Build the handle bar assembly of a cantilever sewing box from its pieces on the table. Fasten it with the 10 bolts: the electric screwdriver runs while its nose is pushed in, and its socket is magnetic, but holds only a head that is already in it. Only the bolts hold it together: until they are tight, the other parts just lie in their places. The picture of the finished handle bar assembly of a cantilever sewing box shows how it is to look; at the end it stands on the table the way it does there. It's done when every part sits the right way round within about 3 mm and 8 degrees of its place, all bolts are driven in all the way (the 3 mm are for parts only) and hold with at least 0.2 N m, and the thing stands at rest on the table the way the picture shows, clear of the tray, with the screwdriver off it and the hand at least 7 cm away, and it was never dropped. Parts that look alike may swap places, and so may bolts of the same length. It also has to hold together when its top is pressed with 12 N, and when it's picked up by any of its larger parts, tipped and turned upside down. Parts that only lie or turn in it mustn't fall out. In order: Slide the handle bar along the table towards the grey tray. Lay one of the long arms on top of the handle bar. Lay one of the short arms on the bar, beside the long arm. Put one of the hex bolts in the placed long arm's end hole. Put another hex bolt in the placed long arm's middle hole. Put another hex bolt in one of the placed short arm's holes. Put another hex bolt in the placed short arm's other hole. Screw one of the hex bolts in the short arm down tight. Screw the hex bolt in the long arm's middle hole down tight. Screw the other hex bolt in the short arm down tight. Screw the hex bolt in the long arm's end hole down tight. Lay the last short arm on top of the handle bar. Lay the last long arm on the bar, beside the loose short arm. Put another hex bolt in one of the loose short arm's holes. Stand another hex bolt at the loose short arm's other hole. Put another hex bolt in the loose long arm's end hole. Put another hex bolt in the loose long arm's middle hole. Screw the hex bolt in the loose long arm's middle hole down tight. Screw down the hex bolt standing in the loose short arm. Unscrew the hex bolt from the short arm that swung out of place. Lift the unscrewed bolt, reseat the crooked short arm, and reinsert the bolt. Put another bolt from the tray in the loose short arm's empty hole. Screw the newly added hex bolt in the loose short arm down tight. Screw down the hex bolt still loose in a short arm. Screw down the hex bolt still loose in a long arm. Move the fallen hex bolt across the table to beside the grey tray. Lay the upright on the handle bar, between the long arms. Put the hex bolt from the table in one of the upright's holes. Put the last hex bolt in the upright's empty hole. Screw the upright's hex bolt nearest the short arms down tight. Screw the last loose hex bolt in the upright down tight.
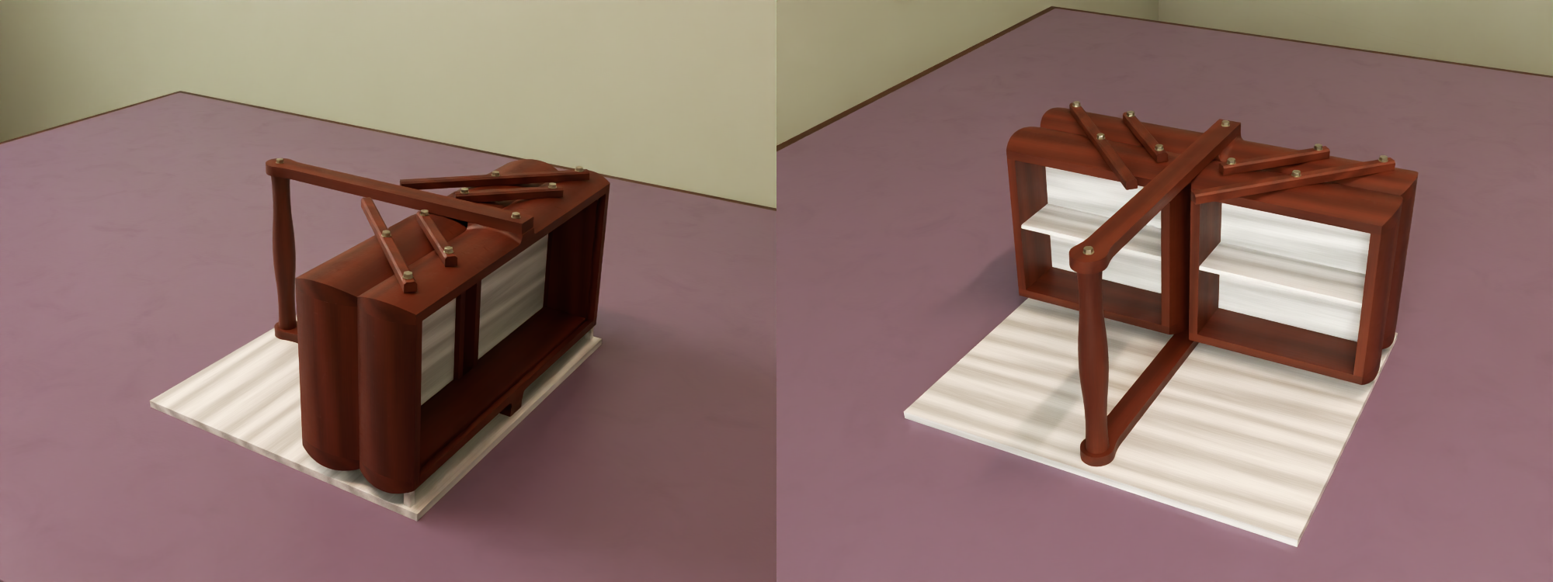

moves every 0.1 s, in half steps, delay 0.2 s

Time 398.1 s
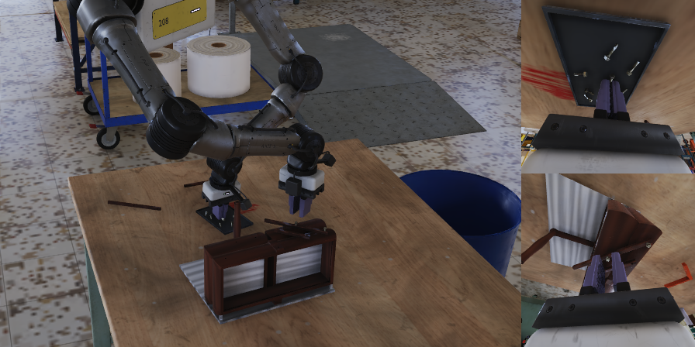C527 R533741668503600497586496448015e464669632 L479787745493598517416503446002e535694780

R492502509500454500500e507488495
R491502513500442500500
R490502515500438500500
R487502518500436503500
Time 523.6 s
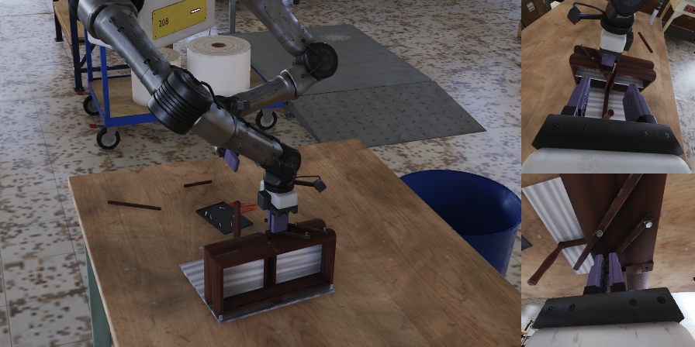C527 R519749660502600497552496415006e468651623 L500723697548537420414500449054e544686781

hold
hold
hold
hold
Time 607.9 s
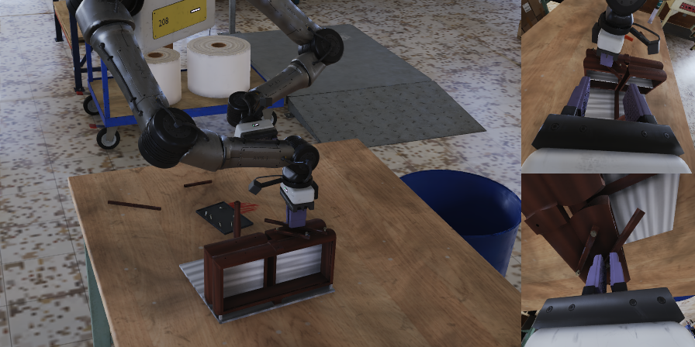C527 R530748669499600504448496585010e461673633 L513723703543538418411499454054e549681797

R500498500500382500500
R502498501500382500500e521470492
R500500503500382500500
R500500500500382500500
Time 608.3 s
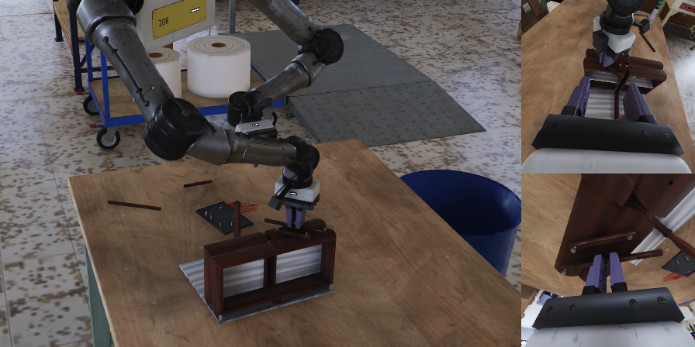C527 R528748669497600502401496513010e465667631 L513723703543538418411499454054e549681797

R500500500500380500500
R500500500500380500500
R500500500500382500500e520472499
R500498500500382500500
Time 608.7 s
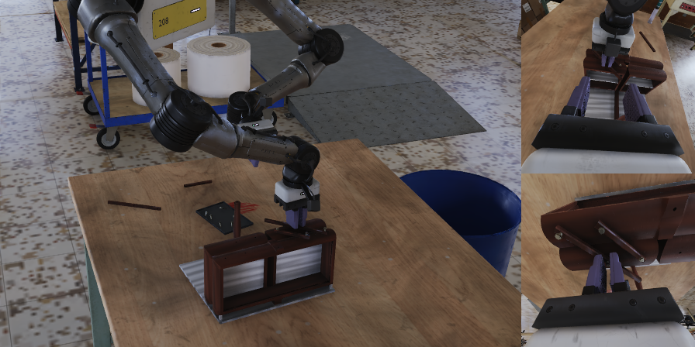C527 R528748667497600498428497431010e468662630 L513723703543538418411499454054e549681797

R501498498500382500490
R500500500500382500500
R500500500500396500500
R500500500500440500500
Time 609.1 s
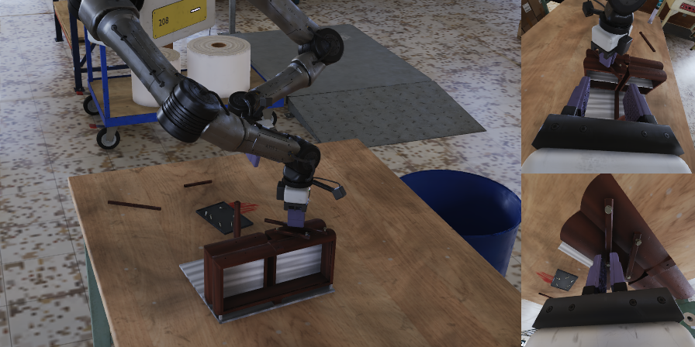C527 R529748666500600496519496402010e472657630 L513723703543538418411499454054e549681797

hold
R499500502500498500500
hold
hold
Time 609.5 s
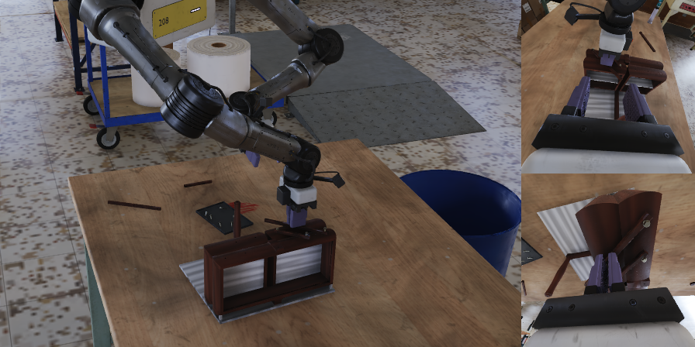C527 R530748666501600496544496410006e472656630 L513723703543538418411499454054e549681797

hold
hold
hold
hold
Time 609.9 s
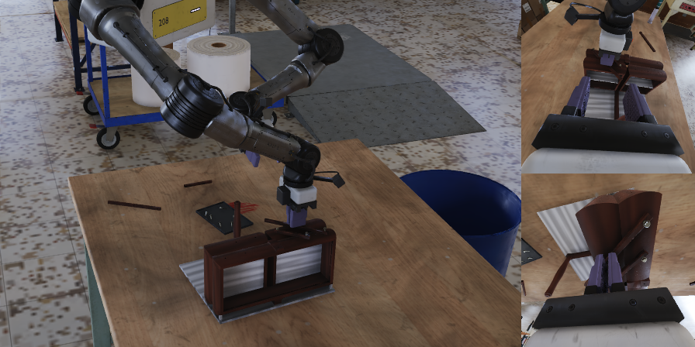C527 R530748666501600496544496410006e472656630 L513723703543538418411499454054e549681797

hold
hold
R500500500500502500500
R500500500500536500500
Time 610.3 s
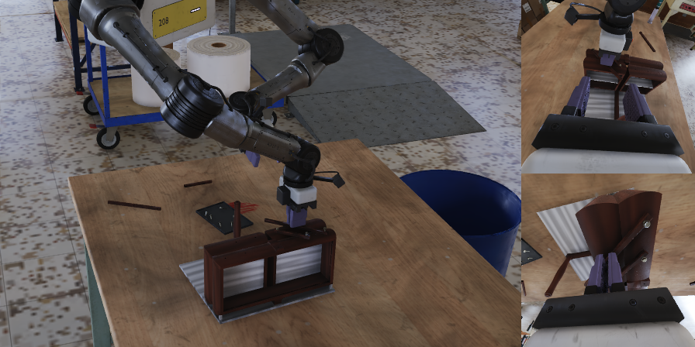C527 R530748666501600496544496410006e472656630 L513723703543538418411499454054e549681797

R500500500500582500500e493510499
R500500500500610500500
R500500500500618500500
R500500500500620500500
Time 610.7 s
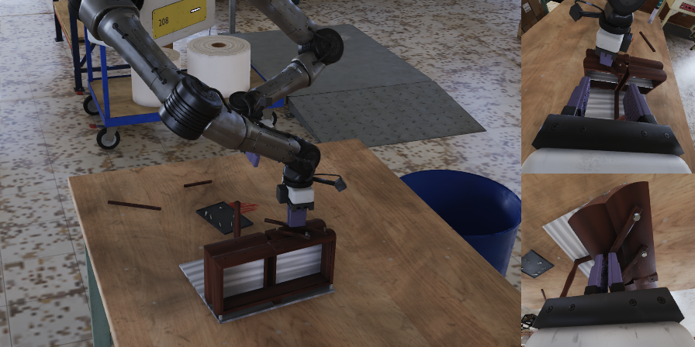C527 R529748666499600496494496400006e471658630 L513723703543538418411499454054e549681797

R500500500500620500500e486520501
R500500500500618500500
R500500500500618500500
R500500500500620500500
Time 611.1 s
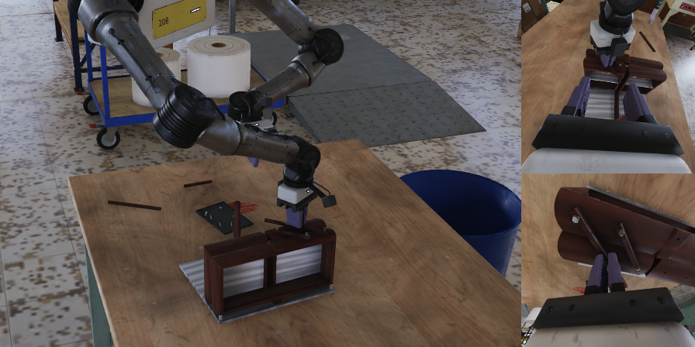C527 R528748667496600498419496442006e467663630 L513723703543538418411499454054e549682797

R499500502500620500500e485522502
R499500502500620500500
R499500502500618500500
R499500502500618500500
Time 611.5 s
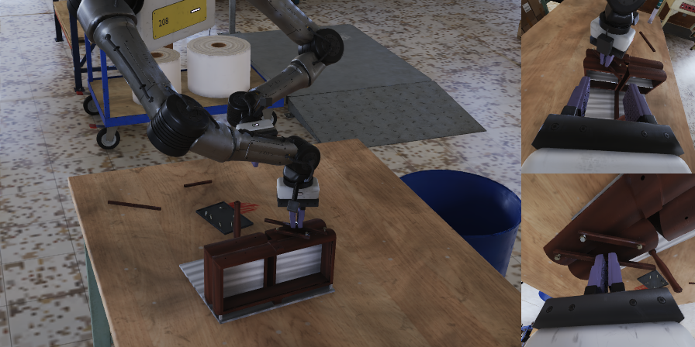C527 R529748669497600502404496528006e464669631 L513723703543538418411499454054e549682797

R499500502500618500500e484524510
R500500500501618498500
R500500500503620500500
R500500500502620501500
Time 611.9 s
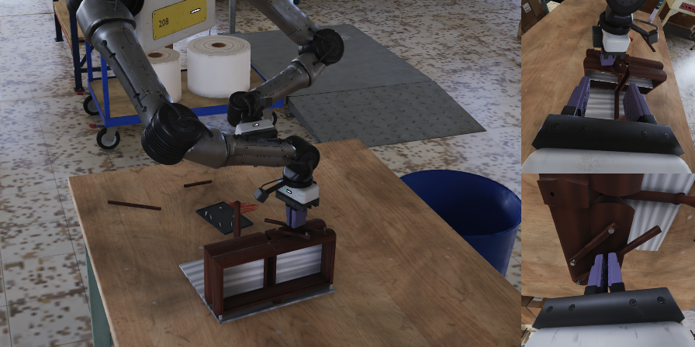C527 R530748669499600503451497587006e460675633 L513723703543538418411499454054e549682797

R500500500500618500500e485526517
R500500500498618499500
R500500500500620500500
R500500500500618500500
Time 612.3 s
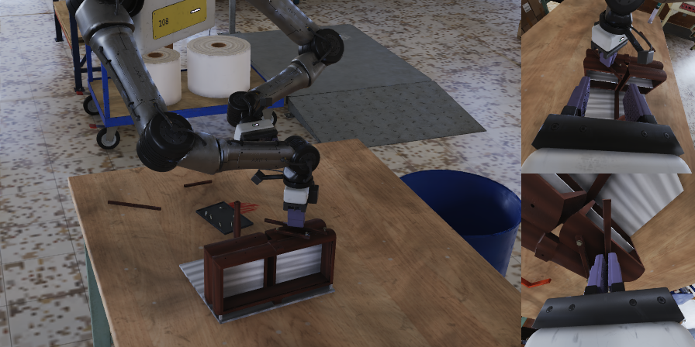C527 R532748668503600503548496588006e456681637 L513723703543538418411499454054e549682797

R500502500500618500500e486528525
R500502500500618500500
R500502500500618500500
R500502500500618500500e485530532
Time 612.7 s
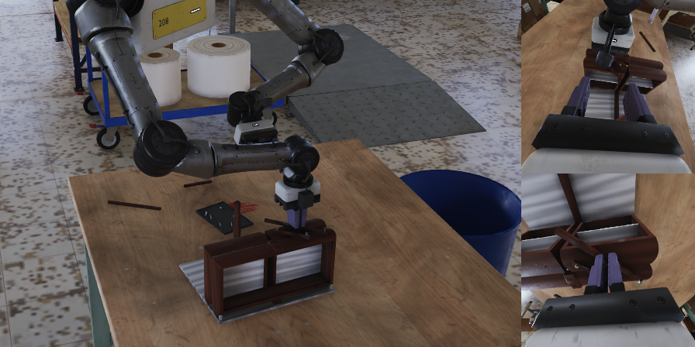C527 R532748667504600501596496528006e453688643 L513723703543538418411499454054e549681797

R498502499500620500500
R498502499500620500500
R500502500498616499514
R500502500499548502504
